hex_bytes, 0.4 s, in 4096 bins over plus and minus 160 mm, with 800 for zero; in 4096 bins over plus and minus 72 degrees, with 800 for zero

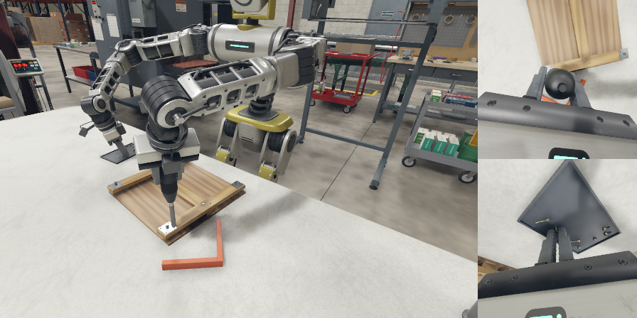R -425 464 857, 27 95 15, -48 0 88, 6. L -143 299 454, -18 90 39, 91 0 42, 36. Base. Camera 481, 2 48 88, 100 -4 0

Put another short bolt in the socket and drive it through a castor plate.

800800800800800800F20800800800800800800C3F800800800
